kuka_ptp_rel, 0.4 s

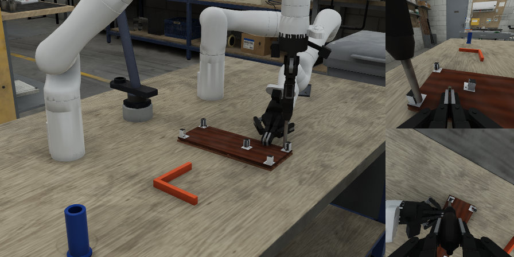R joints 37 45 -7 60 5 74 -16, 519 63 197, 1 1 -100, 46 -89 0, 28. L joints -45 94 -59 122 46 -9 62, 464 63 34, 24 -91 -34, -97 -26 1, 2. Camera 1074 -1027 571, -58 72 -38, 77 63 1

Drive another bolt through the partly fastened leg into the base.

R: PTP_REL {A1 0.18, A2 0.25, A3 0.03, A4 -0.47, A5 0.00, A6 0.22, A7 -0.12}
R: GRIP(0.0)
L: GRIP(0.0)
